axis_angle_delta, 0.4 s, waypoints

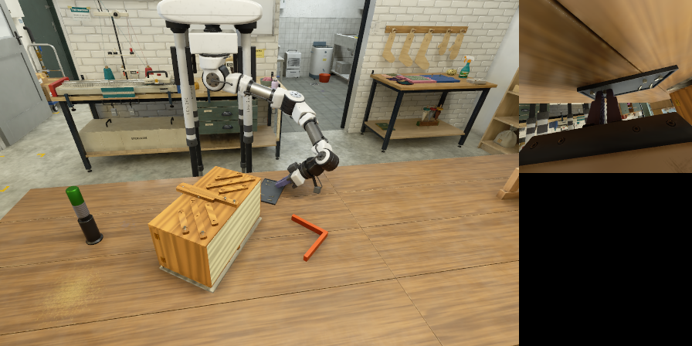R 637 220 782, -39 -64 -67, 85 -52 1, 6. Base. Camera 1471 -5 1380, -83 14 -54, 16 99 2

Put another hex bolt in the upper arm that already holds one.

position: 4.6 -5.1 14.6; rotation: 0.75 -0.66 -0.06 8.1; gripper: 0.0
base: 0.0 0.0 0.0
